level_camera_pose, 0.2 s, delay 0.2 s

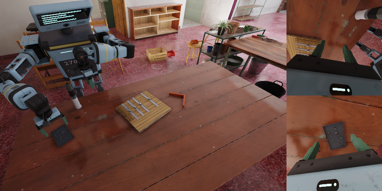R -520 649 468, 0 100 0, -69 0 -72, 100. L -362 528 725, 0 100 -1, -61 1 79, 58. Base. Camera 766, -2 66 75, 100 3 0
R370662367500600500431500428100 L410632431500600499439501579058 B500500500

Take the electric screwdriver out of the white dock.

L387627438500600500409500542062
